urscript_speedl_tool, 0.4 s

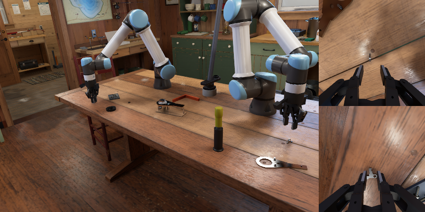R -519 604 1677, 0 100 0, 38 0 93, 24. L 541 537 998, 0 100 0, -32 0 95, 40. Camera 641, -3 38 92, 100 8 0

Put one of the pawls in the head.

speedl(in_tool([-0.055, -0.018, -0.100, 0.00, 0.00, -0.27]), a=5) # right
rq_move(191) # right
speedl(in_tool([0.000, 0.000, 0.000, 0.00, 0.00, 0.00]), a=5) # left
rq_move(134) # left
